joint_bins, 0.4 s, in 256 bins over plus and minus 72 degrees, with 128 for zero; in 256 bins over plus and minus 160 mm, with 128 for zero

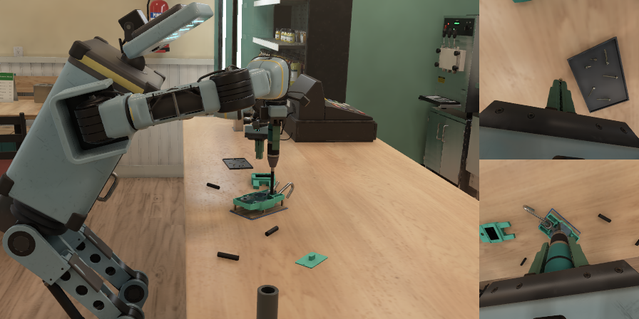R joints 135 13 -95 80 -76 90 -114, 544 -23 213, 0 2 -100, 1 -100 -2, 37. L joints 89 55 -51 68 75 -94 65, 569 493 42, 0 -9 -100, -86 51 -5, 2. Torso joints 356. Base. Camera 294 -1575 578, 9 96 -26, 100 -9 2

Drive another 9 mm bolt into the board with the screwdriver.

121 124 139 128 129 110 133 0 116 133 139 153 152 131 170 5 129 128 128 128
